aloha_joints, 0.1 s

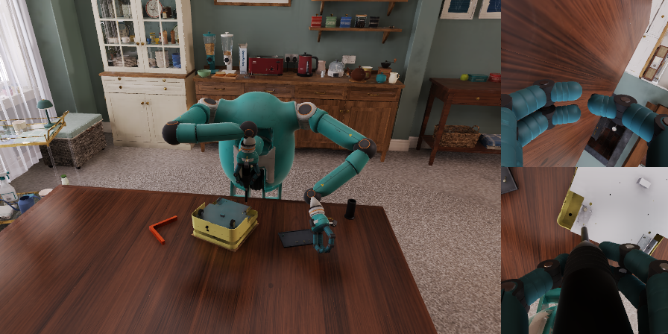R joints 94 37 -68 116 -87 95 3, 331 -15 224, -1 -3 -100, 9 -100 3, 21, tips 0 -20 146, 12 21 146, -12 17 147. L joints 66 64 -92 108 1 -67 -51, 559 317 65, 82 23 -53, 43 37 82, 5, tips 0 12 129, 12 -10 131, -12 -10 131. Torso joints 479. Base. Camera 1551 108 922, -89 -8 -46, -9 100 1
[1.154, 1.118, -1.608, 1.884, 0.021, -1.168, -0.886, 0.04, 0.000, 0.012, 0.129, 0.012, -0.010, 0.131, -0.012, -0.010, 0.131, 1.636, 0.646, -1.182, 2.027, -1.511, 1.662, 0.060, 0.17, 0.000, -0.020, 0.146, 0.012, 0.021, 0.146, -0.012, 0.017, 0.147, 0.479, 0.000, 0.000, 0.000]

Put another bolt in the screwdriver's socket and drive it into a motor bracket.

[1.197, 1.111, -1.546, 1.883, 0.327, -1.214, -0.867, 0.04, 0.000, 0.012, 0.130, 0.012, -0.010, 0.131, -0.012, -0.010, 0.131, 1.638, 0.647, -1.179, 2.028, -1.508, 1.663, 0.061, 0.05, 0.000, 0.011, 0.130, 0.012, -0.008, 0.131, -0.012, -0.004, 0.138, 0.479, 0.000, 0.000, 0.000]
